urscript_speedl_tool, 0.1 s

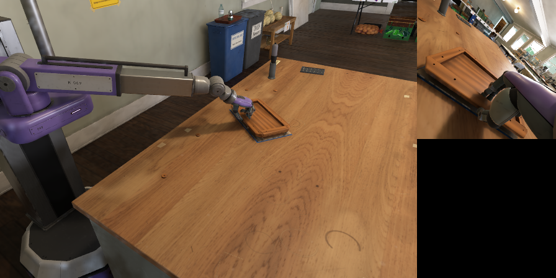R 155 656 1104, 16 99 3, 94 -16 29, 22, tips 15 28 122, 24 64 123, 6 65 122, -8 29 65, -17 31 57. Base. Camera 698, -1 58 82, 100 2 0

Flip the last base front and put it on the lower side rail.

speedl(in_tool([0.003, 0.008, 0.004, 0.25, 0.01, 0.00]), a=5)
rq_move(236)
set_thumb([0.000, 0.000, 0.000])
set_index([0.000, 0.000, 0.000])
set_middle([0.003, -0.011, -0.003])
set_ring([0.000, 0.000, 0.000])
set_little([0.000, 0.000, 0.000])
set_base([0.000, 0.000, 0.00])
